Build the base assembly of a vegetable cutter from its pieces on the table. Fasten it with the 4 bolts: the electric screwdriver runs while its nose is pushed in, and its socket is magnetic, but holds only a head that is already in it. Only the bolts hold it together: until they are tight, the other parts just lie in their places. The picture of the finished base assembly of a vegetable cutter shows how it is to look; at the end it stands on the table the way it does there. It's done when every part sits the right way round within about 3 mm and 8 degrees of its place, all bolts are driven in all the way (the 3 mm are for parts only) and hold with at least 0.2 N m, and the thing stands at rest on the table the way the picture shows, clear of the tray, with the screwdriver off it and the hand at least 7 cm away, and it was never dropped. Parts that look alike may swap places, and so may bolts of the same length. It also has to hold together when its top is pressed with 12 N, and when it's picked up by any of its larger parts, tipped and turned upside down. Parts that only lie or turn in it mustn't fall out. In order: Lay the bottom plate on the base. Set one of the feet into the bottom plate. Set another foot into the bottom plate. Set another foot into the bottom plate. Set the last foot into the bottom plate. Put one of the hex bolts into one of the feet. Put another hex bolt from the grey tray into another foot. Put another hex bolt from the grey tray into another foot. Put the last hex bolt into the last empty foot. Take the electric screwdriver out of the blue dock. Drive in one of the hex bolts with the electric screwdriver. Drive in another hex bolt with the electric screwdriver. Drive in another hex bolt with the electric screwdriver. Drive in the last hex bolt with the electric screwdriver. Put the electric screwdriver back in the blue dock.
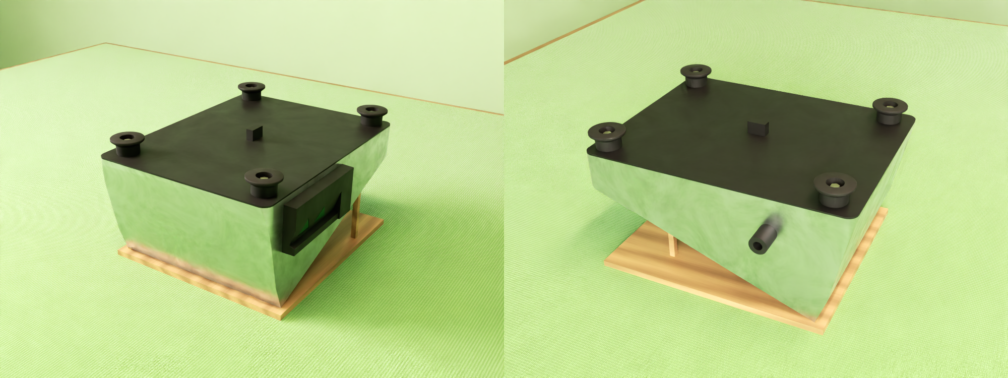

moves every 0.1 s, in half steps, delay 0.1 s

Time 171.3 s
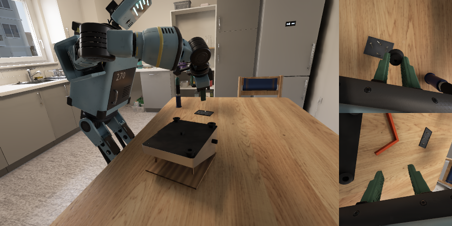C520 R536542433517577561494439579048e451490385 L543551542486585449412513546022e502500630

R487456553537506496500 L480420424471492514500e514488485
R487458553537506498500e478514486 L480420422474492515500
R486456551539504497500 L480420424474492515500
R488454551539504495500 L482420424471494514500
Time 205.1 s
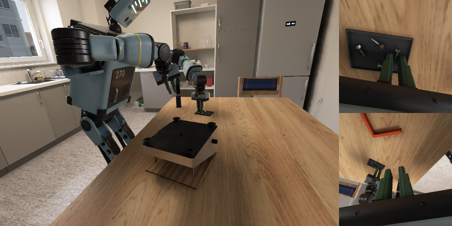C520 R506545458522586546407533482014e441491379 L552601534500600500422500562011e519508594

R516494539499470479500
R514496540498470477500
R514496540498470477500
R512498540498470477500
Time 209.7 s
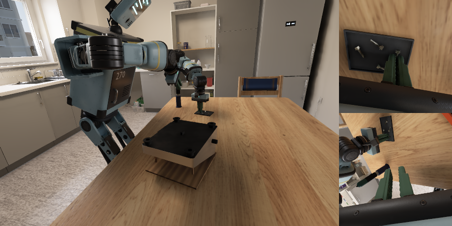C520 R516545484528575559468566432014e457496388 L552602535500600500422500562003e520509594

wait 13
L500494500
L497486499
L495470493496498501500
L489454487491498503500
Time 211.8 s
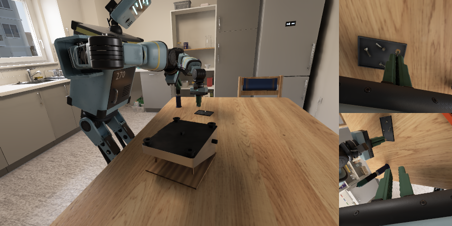C520 R516545484528575560468566432014e457496388 L547586528494599487419503558003e519503600

L453420438472492516500
L449424433472490518500
L450426428472490518500e501490502
L449428427472492518500
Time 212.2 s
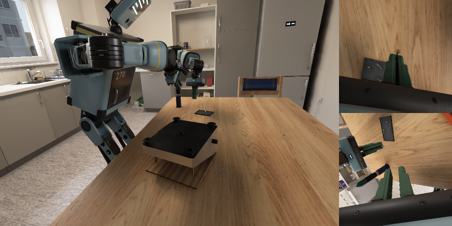C520 R516545484528575560468566432014e457496388 L538571516485594469415504553003e518501603

L446434423472492518500
L445444422473492520500e504504486
L452458428477494519500
L461470437479494514500
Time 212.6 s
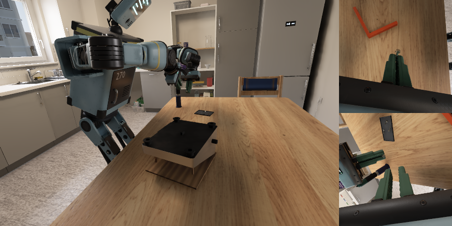C520 R516545484528575559468566432014e457496388 L526555498475582448411502546003e519500600

L469486454484496510500
L481494470490498508500
L490498484
hold
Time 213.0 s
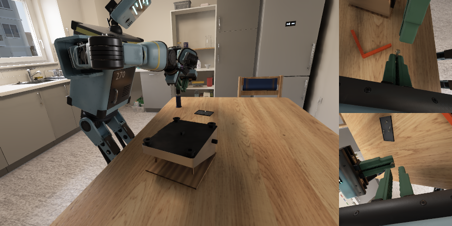C520 R516545484528575559468566432014e457496388 L520552489471574440410500544003e520503597

hold
hold
hold
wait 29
R504502501
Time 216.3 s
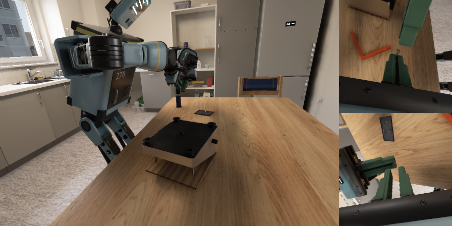C520 R516545484528575559468566432014e457496388 L520552489471574440410500544003e520503597

R508506504
R508508506
R508510506
R509510507
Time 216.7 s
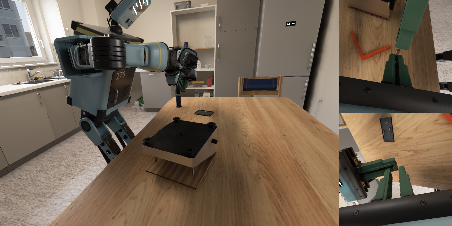C520 R518546485528575560468566432014e458497389 L520552489471574440410500544003e520503597

R508512506
R506510504
R504506505
R501504504
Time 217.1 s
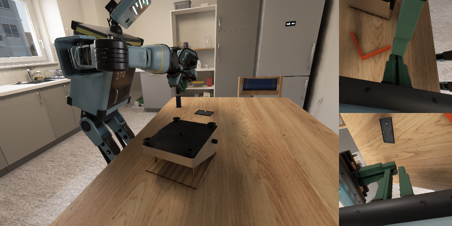C520 R519548486528575560468566432014e460498391 L520552489471574440410500544003e520503597

hold
hold
R500500500500500500486
hold
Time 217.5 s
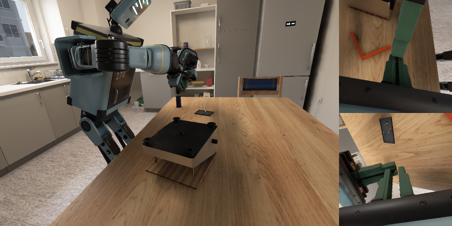C520 R519549487528575559468566432013e460498391 L520552489471574440410500544003e520503597

hold
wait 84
L500500500500498500515
L500500500500498500509
hold
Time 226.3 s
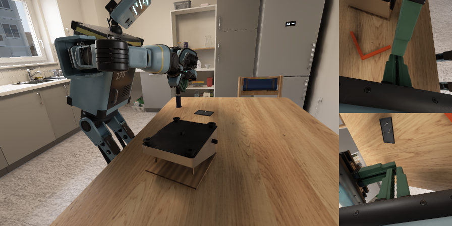C520 R519549487528575559468566432006e460498391 L520552489471574440410500543007e520503597

hold
hold
L501498504
L503494508
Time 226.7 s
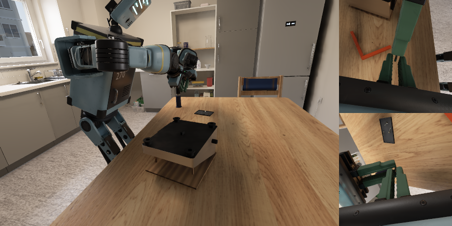C520 R519549487528575559468566432006e460498391 L520552489471574439410500543012e520503597

L510488516502500499500
L519484525506498498500
R501500489498500501500 L534490537514494497500e498472511
R500498477497502503500 L548502547520492497500
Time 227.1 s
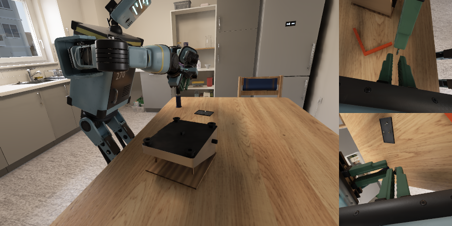C520 R519549487528575559468566432006e460498391 L523550493473576441409500542012e519502600

R499496454496504506500 L563520552527490497500
R499496435493506509500 L572540555532488495500
R501496411489506510500 L575552552533484493500e506486481
R500496396487508513500 L575560550535484490500
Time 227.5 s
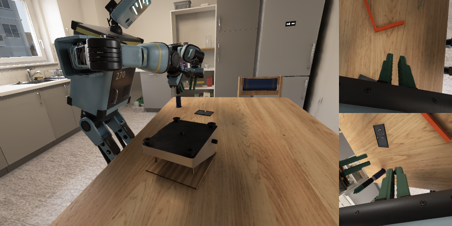C520 R519548472526580554462560430006e453497386 L539557506481589459405494532012e519497599

R498496391487508513500e454482471 L573566547533484491500
R497494389487508513500 L572570543533484491500
R497494389486510513500 L568574542532484489500
R496498389486510513500 L562578540532482489500
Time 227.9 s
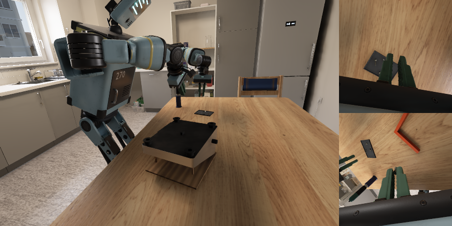C520 R519547452522586546453551428006e446494381 L553570515489597477402494520012e521497593

R497498389485510512500 L553572532528484488500e506516451
R499498386485510512500 L543564525524486490500
R497500389485510512500 L529548517518490492500
R498504391485510512500e483490493 L517536511513494494500
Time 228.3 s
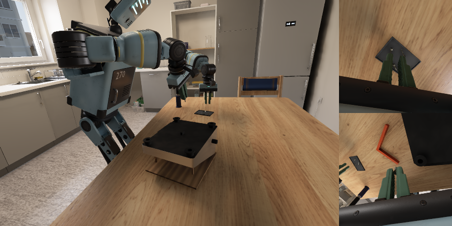C520 R518547425516593534443537427006e437493377 L564585522498600497400499508012e522502581

R497504389485510512500 L506518506507498495500
R497504389485510512500 L501506502
R497506387484510510500
R497510389484510510500
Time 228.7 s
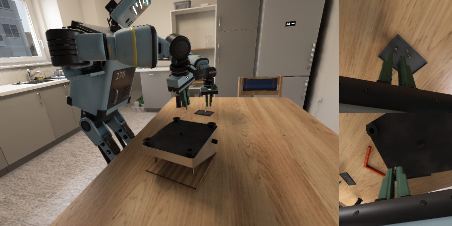C520 R517547401511597523435524428006e435492376 L565588522500600500400500507012e522503580

R497514389484510510500e505494502
R500518390482510510500
R499524392482512508500
R496536398484512508500
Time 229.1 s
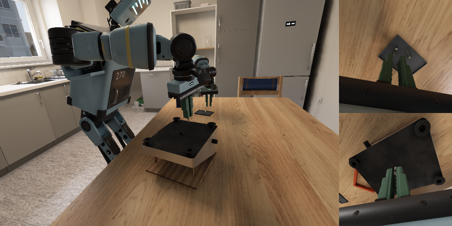C520 R517550380506599513429513431006e437491377 L564588522500600500400500507012e522503580

R497540412486510507500
R497542431487508506500
R499538456489506504500
R500530475492504503500
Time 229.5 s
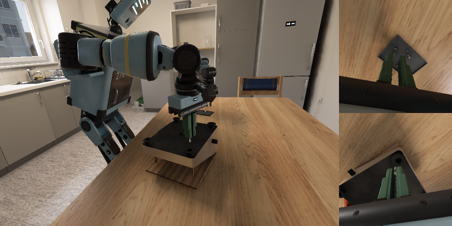C520 R516559362501600503424502435006e441494378 L564588522500600500400500507012e522503580

R502516489
R501506496498500501500
hold
R500500500
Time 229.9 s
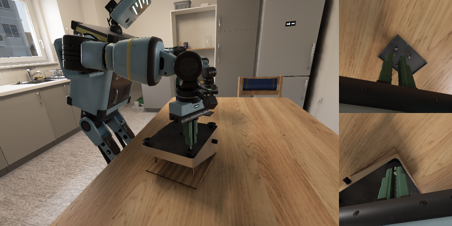C520 R516562360500600500423500436006e442496379 L564588522500600500400500507012e522503580

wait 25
R499502503
hold
R498504505
R496506508
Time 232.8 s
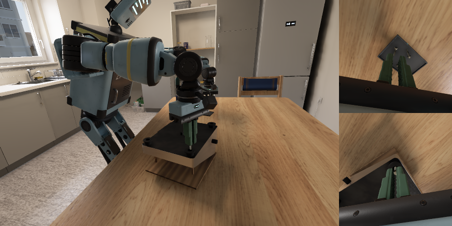C520 R516562360500600500423500436006e442496379 L564588522500600500400500507012e522503580

R496508508
R498508505
R497508503
R499506503
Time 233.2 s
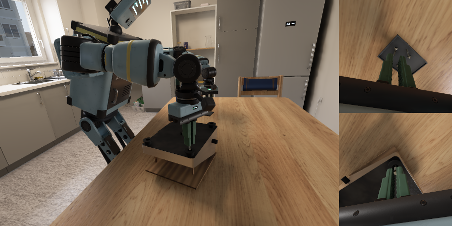C520 R515564362500600500423500436006e441496379 L564588522500600500400500507012e522503580

R500504500
R502504499
R502504499
R502504499
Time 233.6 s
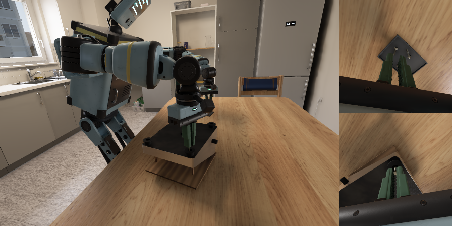C520 R515565362500600500423500436006e441497379 L564588522500600500400500507012e522503580

R502504499
R500504500
R500504500
R498504501
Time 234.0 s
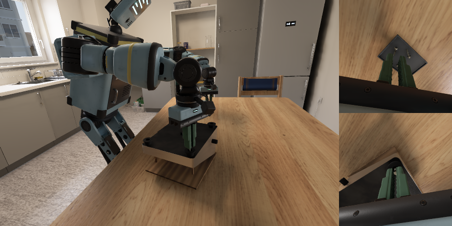C520 R516566362500600500423500436006e442497379 L564588522500600500400500507012e522503580

R499504503
R498506501
hold
R500504500
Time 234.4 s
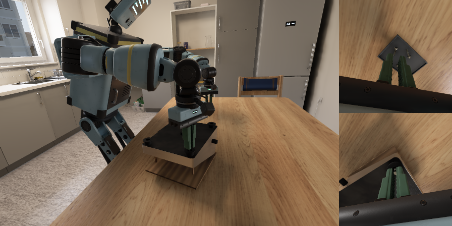C520 R515567362500600500423500436006e441498379 L564588522500600500400500507012e522503580

R500504500
R500506500
R500506500
hold
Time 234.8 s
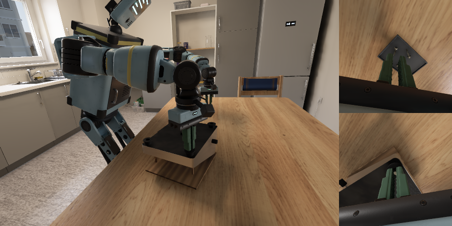C520 R515568362500600500423500436006e442498379 L564588522500600500400500507012e522503580

R500504500
R500504500
R500506500
R500506500
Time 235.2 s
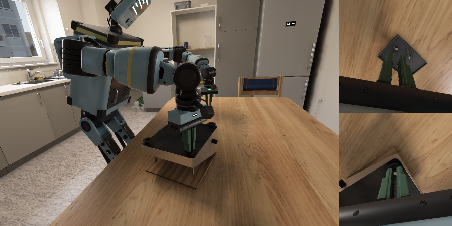C520 R515568362500600500423500436006e442498379 L564588522500600500400500507012e522503580

R500508500
R502510499
R500500500
hold
hold
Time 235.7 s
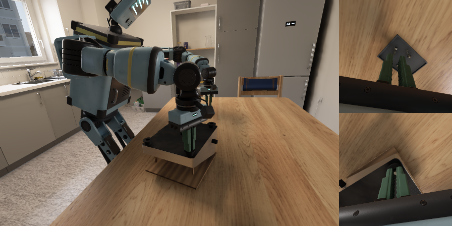C520 R515568362500600500423500436006e442498379 L564588522500600500400500507012e522503580

hold
hold
R502500499
hold
hold
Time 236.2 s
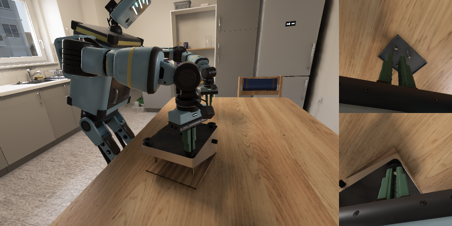C520 R515568362500600500423500436006e442498379 L564588522500600500400500507012e522503580

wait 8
R500500500500500500514
hold
hold
hold
hold
hold
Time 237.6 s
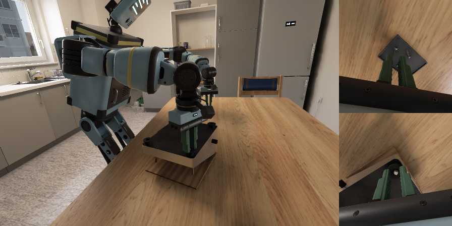C520 R515568362500600500423500436020e442498379 L564588522500600500400500507012e522503580

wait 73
L501502502
L499510504
L500520506
L499528511
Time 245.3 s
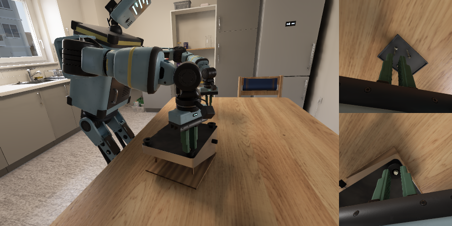C520 R515568362500600500423500436020e442498379 L564589523500600500400500507012e522504580

L500536513
L501544515
L502542512
L501534508
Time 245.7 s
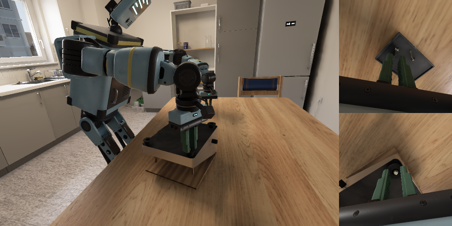C520 R516568362500600500423500436020e442498379 L565598526500600500400500507012e521510581

L499524504
L499516503
L501508502
hold
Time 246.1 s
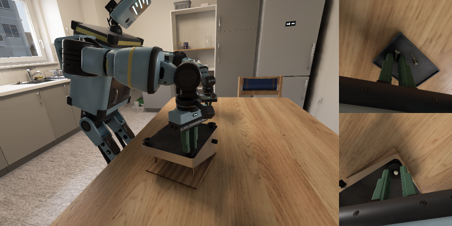C520 R515568362500600500423500436020e442498379 L565602527500600500400500507012e521512580

L500502500500500500488
R500502500
hold
hold
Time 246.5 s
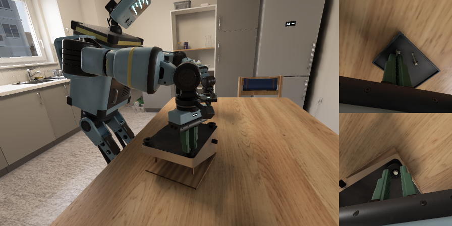C520 R515568362500600500423500436020e442498379 L564602527500600500400500507003e521512580

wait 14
R500498500 L502500499
R501492502 L500494500
R501484508502498499500 L499484498498500501500
R500476523504496499500 L494464494494504502500e503474514
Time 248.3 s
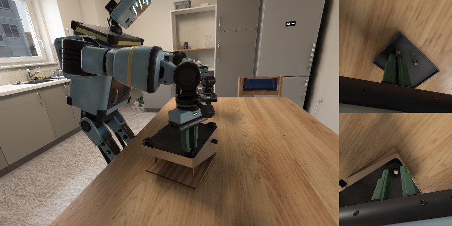C520 R516567362500600500423500436020e442498379 L564601526500600500400500507003e521512580

R499468539507496495500 L483448487489506506500
R499460558511494494500 L469432479484510508500
R499460577513492494500 L455422469478512510500
R502464590514490493500 L446416460472514512500e497466546
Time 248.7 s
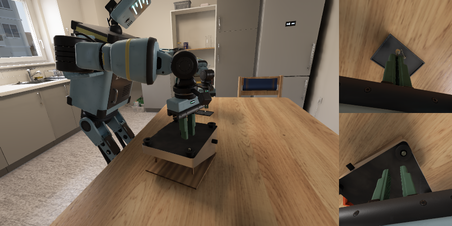C520 R515560372503600506426506433020e438496377 L560589523496599490401497513003e521506586

R500468597514490493500 L438418456470516512500
R499472602514490493500 L432422451470516510500
R500474604516490490494e490490497 L429422446468516511500
R500480604516490490500 L426426445468516511500
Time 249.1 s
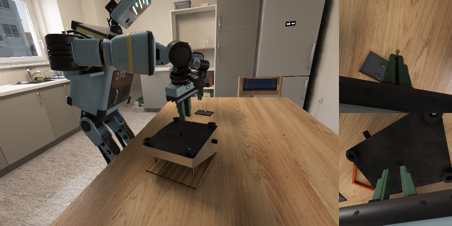C520 R515553396509598518433519429015e434494376 L544570512485593468404494526003e520500597

R500482604516490490500 L425430443469514509500
R500484604516490490500 L423438438468514507500e496500512
R500484604516490490500 L425446437468514507500
R498482604516490490500 L434460443470512506500
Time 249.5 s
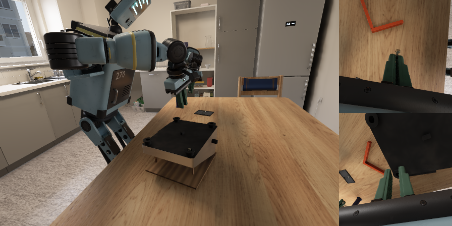C520 R515549418514595529440532427014e435493376 L528556499476583449408497538003e519500600

R498484604514490491500 L448476453477510506500e501514496
R500484604513490489500 L462486464482508504500
R502486603515492488500 L477494476488504502500
R502488605515492488500e530500513 L488500489
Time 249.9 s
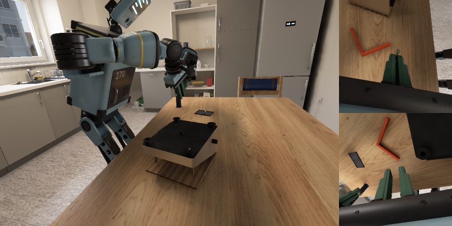C520 R515546438518591538447542426014e438494377 L520552491471575440410499543003e519502599

R502488605514490487500
R502490605513490487500
R502492605513492487500
R502500605515492488500e545504525
